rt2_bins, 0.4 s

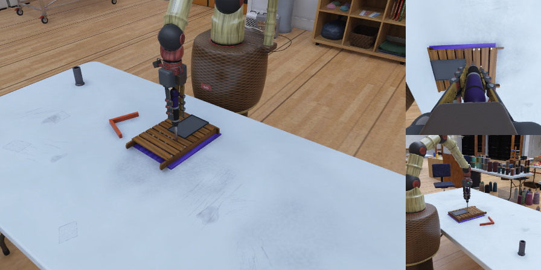R 613 162 167, 1 0 -100, 100 -7 1, 29. Base. Camera 1416 891 828, -65 -49 -58, -60 80 0

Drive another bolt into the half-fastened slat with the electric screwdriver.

0 128 128 128 128 128 128 255 128 128 128
